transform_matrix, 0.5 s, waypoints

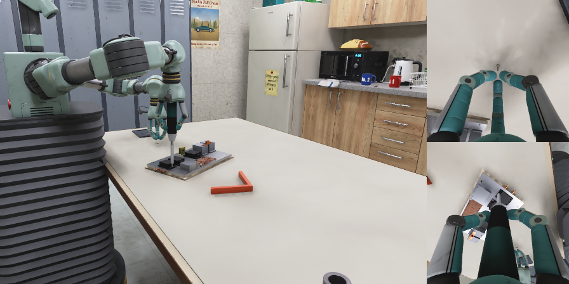R 407 -325 174, 2 6 -100, -50 87 4, 26, tips 0 -22 145, 22 13 146, -12 9 145. L 489 54 36, 0 0 -100, 28 96 0, 8, tips 0 12 146, 10 -6 146, -11 -6 146. Base. Camera -10 -1335 421, 48 83 -27, 87 -50 1
right matrix: -0.866 -0.499 0.023 0.407 -0.497 0.866 0.061 -0.325 -0.050 0.042 -0.998 0.174; gripper: 0.026; thumb: 0.000 -0.022 0.145; index: 0.022 0.013 0.146; middle: -0.012 0.009 0.145
left matrix: -0.959 0.284 0.001 0.489 0.284 0.959 0.002 0.054 -0.001 0.002 -1.000 0.036; gripper: 0.008; thumb: 0.000 0.012 0.146; index: 0.010 -0.006 0.146; middle: -0.011 -0.006 0.146
base: 0.000 0.000 0.000

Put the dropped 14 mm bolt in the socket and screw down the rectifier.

right matrix: -0.866 -0.499 0.023 0.408 -0.497 0.866 0.060 -0.325 -0.049 0.041 -0.998 0.172; gripper: 0.011; thumb: 0.001 0.008 0.127; index: -0.015 -0.011 0.117; middle: 0.017 -0.010 0.121
left matrix: -0.976 0.217 -0.001 0.490 0.217 0.976 0.004 0.055 0.002 0.004 -1.000 0.021; thumb: 0.000 0.012 0.147
